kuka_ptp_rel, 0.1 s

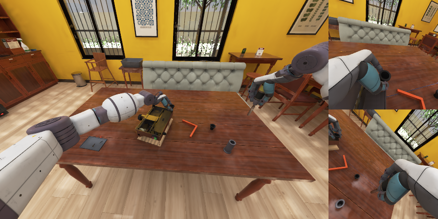R joints 77 70 -33 105 66 -83 18, 708 -495 344, -6 -11 -99, 99 8 -7, 22, tips 22 31 153, 34 75 153, 8 73 154. L joints 94 27 -79 73 74 -32 54, 918 -54 137, -6 -67 -74, -100 7 2, 13, tips 22 -33 153, 24 -78 155, 9 -56 78. Torso joints 454. Base. Head 0 38. Camera 216 0 663, 79 0 -62, 0 -100 0

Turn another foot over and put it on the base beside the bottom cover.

R: GRIP(7.5)
L: PTP_REL {A1 -0.07, A2 -0.09, A3 0.03, A4 -0.17, A5 0.04, A6 0.05, A7 -0.14}
L: GRIP(0.0)
